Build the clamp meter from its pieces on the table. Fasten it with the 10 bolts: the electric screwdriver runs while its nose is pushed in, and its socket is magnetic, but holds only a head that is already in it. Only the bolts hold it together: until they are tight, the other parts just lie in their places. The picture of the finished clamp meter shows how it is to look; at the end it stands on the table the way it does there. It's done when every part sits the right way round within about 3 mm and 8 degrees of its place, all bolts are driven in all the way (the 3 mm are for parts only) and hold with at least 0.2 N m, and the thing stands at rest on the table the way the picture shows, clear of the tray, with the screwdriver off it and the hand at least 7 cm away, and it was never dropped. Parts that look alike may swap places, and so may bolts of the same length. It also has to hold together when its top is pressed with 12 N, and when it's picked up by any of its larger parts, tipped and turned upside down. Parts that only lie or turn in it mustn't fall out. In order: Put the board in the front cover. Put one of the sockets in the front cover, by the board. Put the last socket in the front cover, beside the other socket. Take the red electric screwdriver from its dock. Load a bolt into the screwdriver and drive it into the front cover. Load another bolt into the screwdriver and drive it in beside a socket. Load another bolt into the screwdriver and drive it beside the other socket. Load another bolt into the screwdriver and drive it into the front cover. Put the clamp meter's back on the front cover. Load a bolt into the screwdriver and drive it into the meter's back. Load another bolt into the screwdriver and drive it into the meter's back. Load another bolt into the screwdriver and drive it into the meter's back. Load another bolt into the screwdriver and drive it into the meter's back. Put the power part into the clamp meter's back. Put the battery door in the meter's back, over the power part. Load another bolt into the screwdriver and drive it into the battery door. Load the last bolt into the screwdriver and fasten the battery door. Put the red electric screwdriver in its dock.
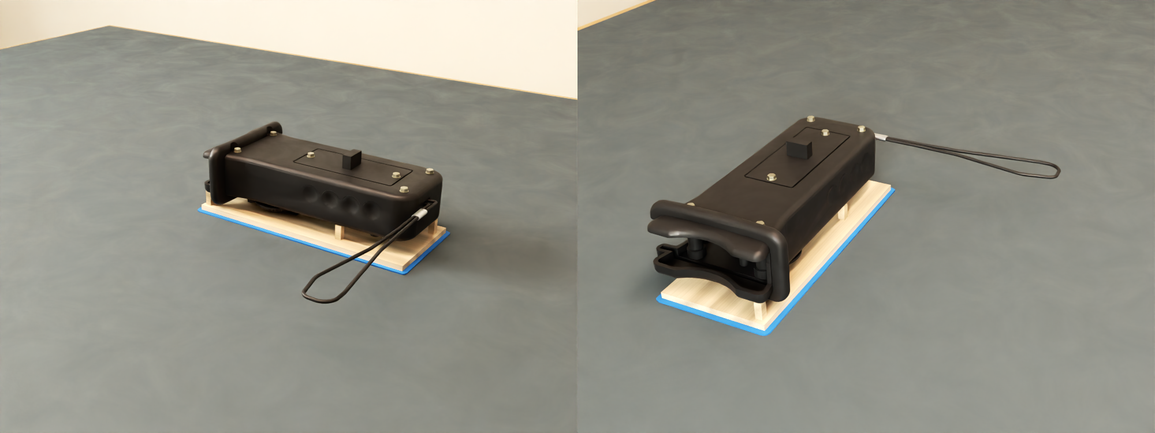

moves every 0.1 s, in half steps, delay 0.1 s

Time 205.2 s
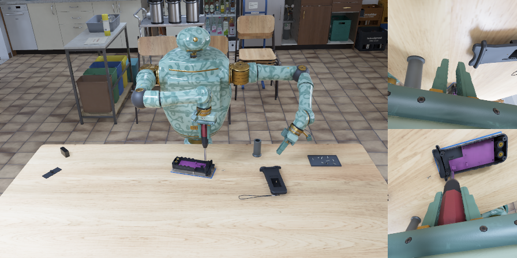C529 R505723632500600500405500532029e433672639 L599752636451587493494489401015e633675706

L572506509540428480500
L573510513536426481500
L573512513532424480500
L571514511530424478500
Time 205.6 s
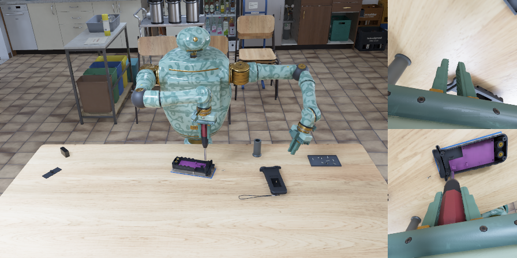C529 R505723632500600500405500532029e433672639 L616754638468594496549513414015e633674708

L569516512525422477500e501506504
L569516512521422478500
L570514509517422477500
L568510508513424478500
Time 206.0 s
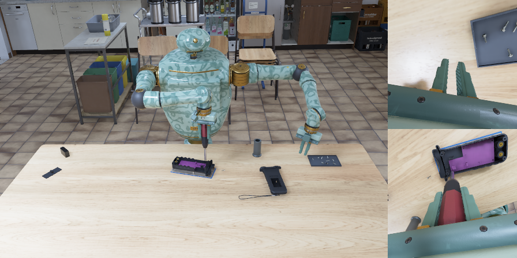C529 R505723632500600500405500532029e433673639 L632758640486599498591512460015e633675708

L560508508509432479500
L547508507506444482500
L530504505503464489500
L515500502501480494500
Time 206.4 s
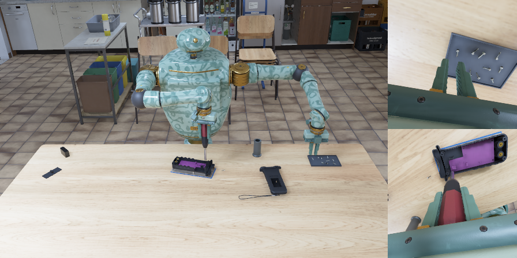C529 R505724632500600500405500532029e433673639 L642760642499600500600501501015e633675707

hold
L500500502
hold
hold
hold
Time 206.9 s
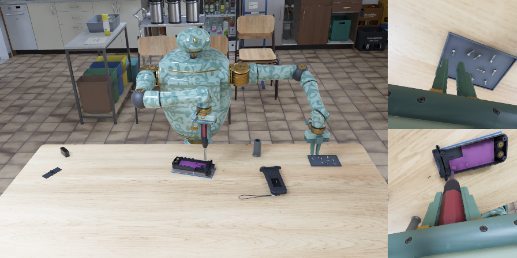C529 R505723632500600500405500532029e433673639 L643760642500600500600500504015e633675707

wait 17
R498500500
R499504502
R499506502502500500500
R500506502
R500506502
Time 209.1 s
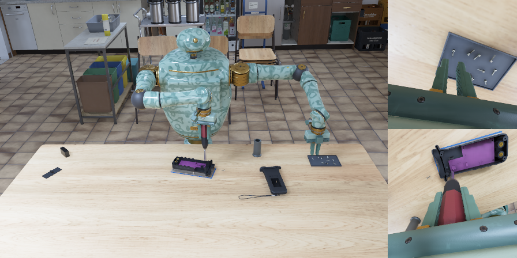C529 R505725632500600500405500532029e433674639 L643760642500600500600500504015e633675707

R499506502
R498504500
R498504500
R500504502
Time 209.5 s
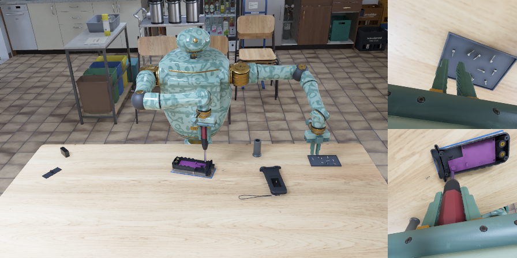C529 R505727632500600500405500532029e433675639 L643760642500600500600500504015e633675707

R500506502
R499506502
R499504502
hold
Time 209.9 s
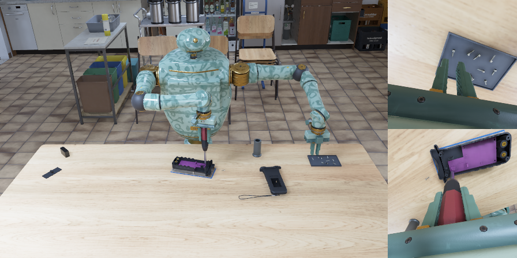C529 R505729632500600500405500532029e432676639 L643760642500600500600500504015e633675707

hold
R500498502
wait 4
R499500502
R499504502
R498504500
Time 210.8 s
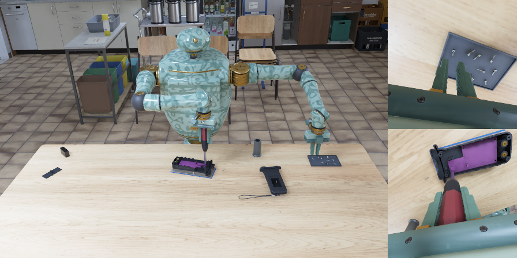C529 R505729632500600500405500532029e432677639 L643760642500600500600500504015e633674707

hold
R500504500
hold
Re502494500
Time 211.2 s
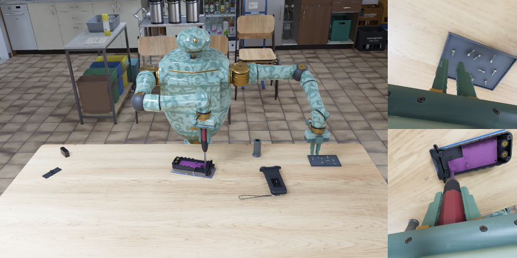C529 R505729632500600501405500532029e433677639 L643760642500600500600500504015e633675707

R498506500
hold
R498506500
R500502502 L500498500
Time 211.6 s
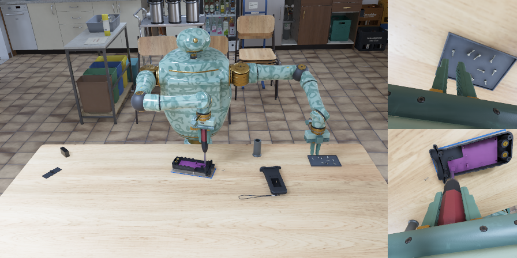C529 R505730632500600501405500532029e432676639 L643760642500600500600500504015e633675707

R500504502
R500506500
R500506500
hold
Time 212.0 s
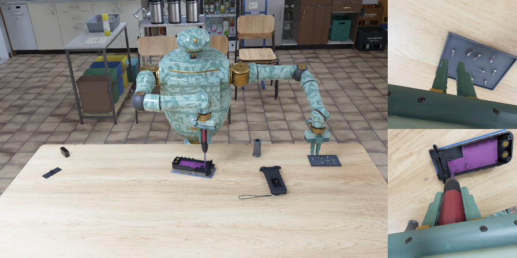C529 R505731632500600501405500532029e433676639 L643760642500600500600500504015e633675707

R500506502
hold
R498506500
R498506500
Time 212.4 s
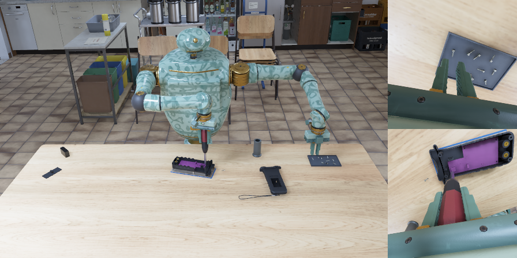C529 R505731632500600500405500532029e433676639 L643760642500600500600500504015e633675707

hold
hold
R500508500
hold
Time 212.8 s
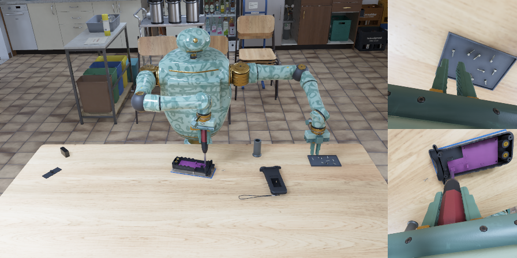C529 R505731632499600501405499532029e433677639 L643760642500600500600500504015e633675707

R500508500
R500506500
hold
hold
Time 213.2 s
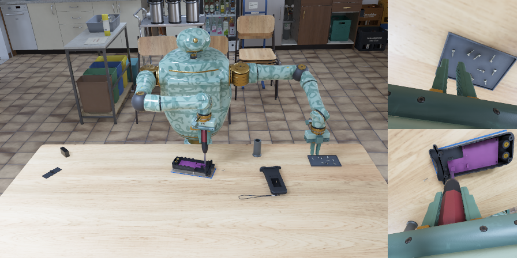C529 R505731633500600500405500531030e433677639 L643760642500600500600500504015e633675707

R498508500
hold
hold
hold
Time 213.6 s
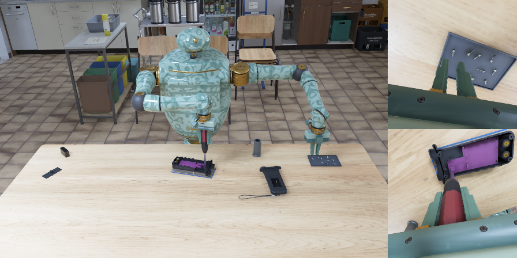C529 R505732633500600501405500532029e432677639 L643760642500600500600500504015e633675707

hold
R500508500
R500510500
R500508500
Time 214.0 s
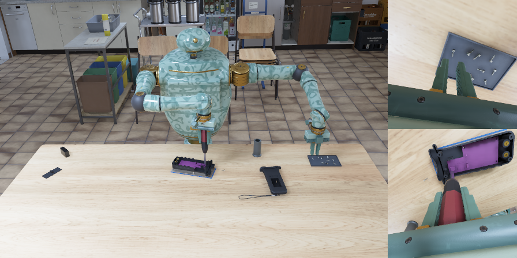C529 R505732633500600501405500532029e433677639 L643760642500600500600500504015e633675707

hold
hold
hold
hold
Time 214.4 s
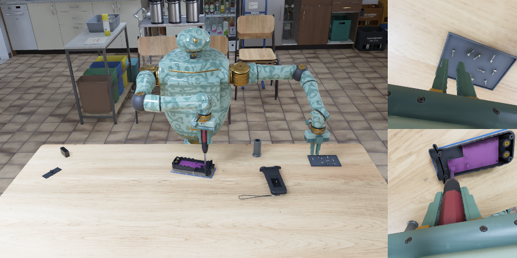C529 R505732633500600501405500532029e433677639 L643760642500600500600500504015e633675707

hold
hold
hold
hold
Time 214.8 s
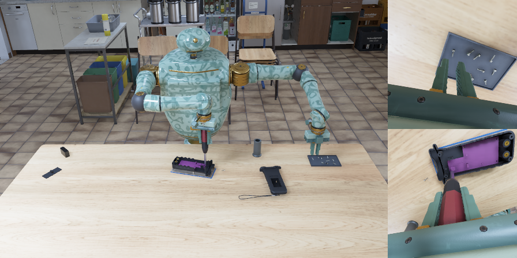C529 R505732633500600501405500532029e433677639 L643760642500600500600500504015e633675707

hold
hold
hold
hold
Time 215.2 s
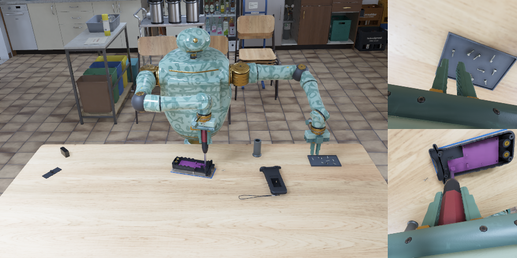C529 R505732633500600501405500532029e433677639 L643760642500600500600500504015e633675707

hold
hold
hold
hold
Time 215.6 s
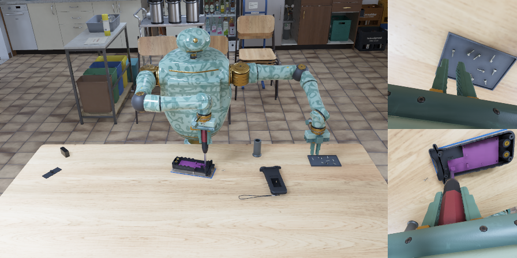C529 R505732633500600501405500532029e433677639 L643760642500600500600500504015e633675707

hold
hold
hold
hold
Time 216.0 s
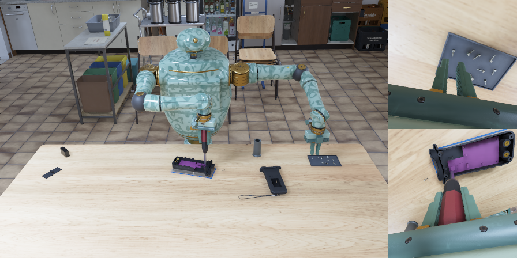C529 R505732633500600500405500532029e433677639 L643760642500600500600500504015e633675707

hold
hold
hold
hold
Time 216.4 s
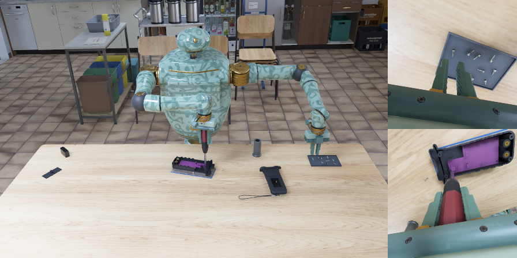C529 R505732633500600500405500532029e433677639 L643760642500600500600500504015e633675707

hold
hold
hold
hold
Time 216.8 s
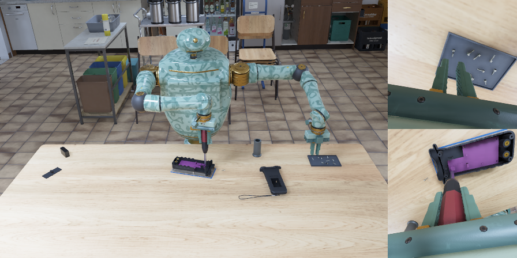C529 R505732633500600501405500532029e433677639 L643760642500600500600500504015e633675707

hold
hold
R498506500
hold
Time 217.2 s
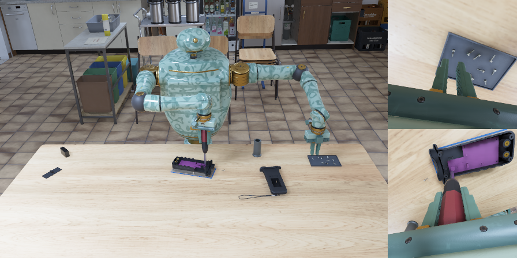C529 R505732633500600500405500532029e433677639 L643760642500600500600500504015e633675707

R498508500
hold
hold
hold
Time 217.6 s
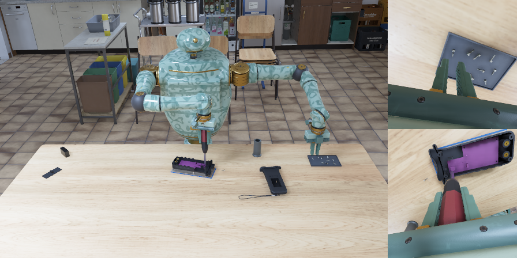C529 R505732633500600500405500532029e432677639 L643760642500600500600500504015e633675707

hold
hold
hold
hold
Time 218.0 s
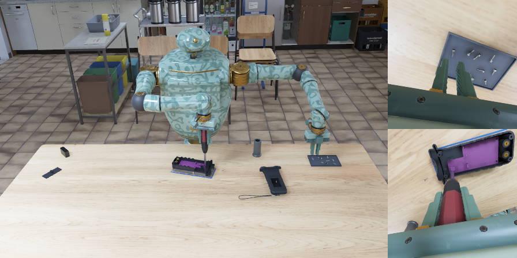C529 R505732633500600500405500532029e432677639 L643760642500600500600500504015e633675707

hold
R500504500
R500502500
R500502500
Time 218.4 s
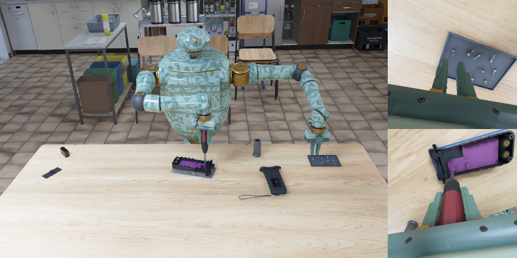C529 R505731633500600500405500532029e433677639 L643760642500600500600500504015e633675707

R498502500
R498500500
hold
R500500500
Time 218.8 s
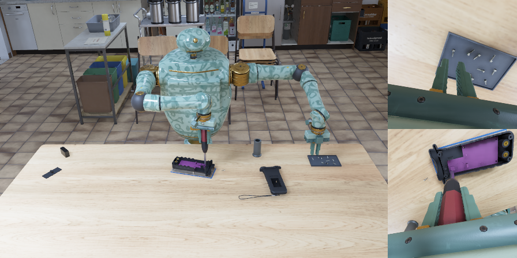C529 R505731633500600501405500532029e432676639 L643760642500600500600500504015e633675707

hold
hold
R500500500
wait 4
Re502452501
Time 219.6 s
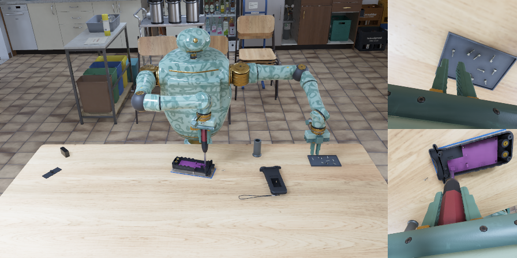C529 R505731633500600501405500532029e432676639 L643760642500600500600500504015e633675707

hold
hold
R498502500
R498506500
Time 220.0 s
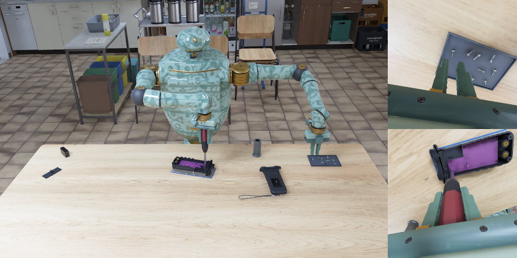C529 R505731633500600500405500532029e433670639 L643760642500600500600500504015e633674707

hold
R500506500
hold
hold
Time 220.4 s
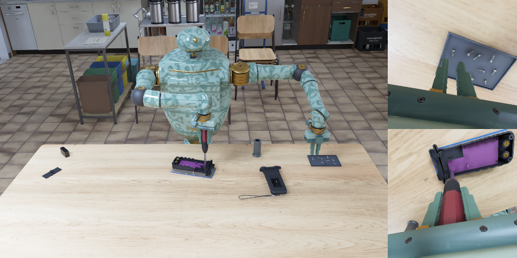C529 R505731632500600501405500532029e433670639 L643760642500600500600500504015e633674707

R498504500
hold
hold
hold
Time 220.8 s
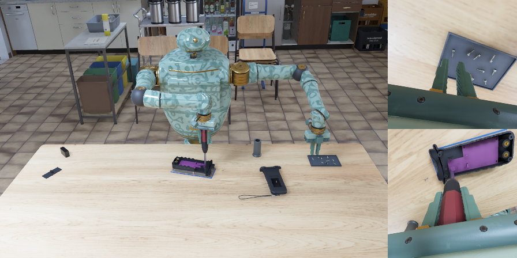C529 R505731632500600501405500532029e433670639 L643760642500600500600500504015e633674707

Re502480501
R500506500
hold
R498506500
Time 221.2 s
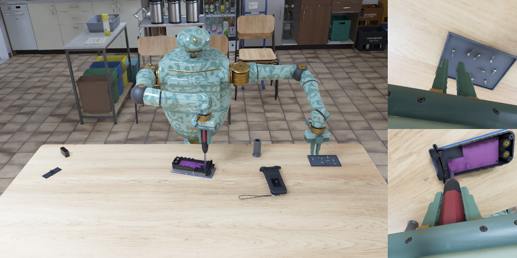C529 R505731633500600500405500532029e433668639 L643760642500600500600500504015e633674707

R498506500
hold
hold
R498508500
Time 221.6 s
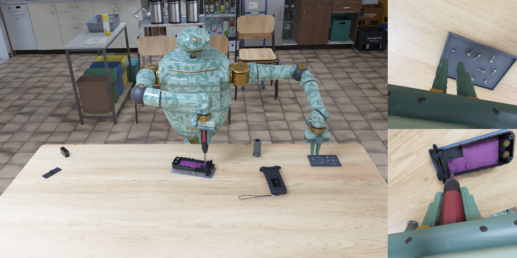C529 R505732633500600501405500532029e433668639 L643760642500600500600500504015e633674707

hold
hold
hold
hold
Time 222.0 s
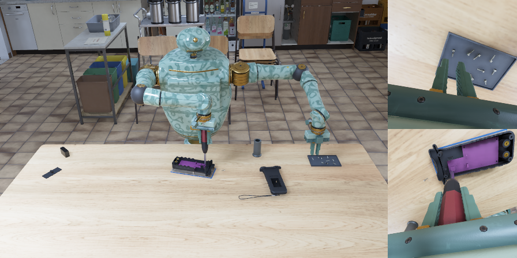C529 R505732633500600500405500532029e433668639 L643760642500600500600500504015e633674707

hold
hold
hold
hold
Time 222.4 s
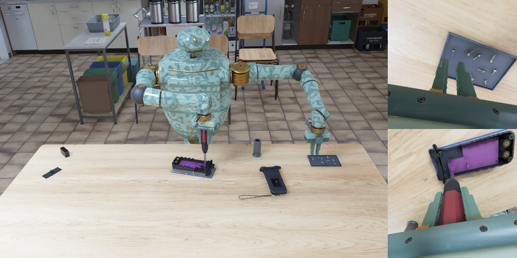C529 R505732633500600500405500532029e433668639 L643760642500600500600500504015e633674707

hold
hold
hold
hold
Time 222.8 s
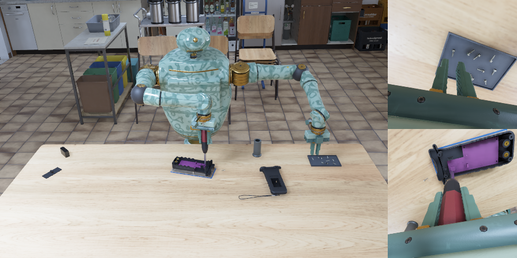C529 R505732633500600500405500532029e433668639 L643760642500600500600500504015e633674707

hold
hold
hold
hold
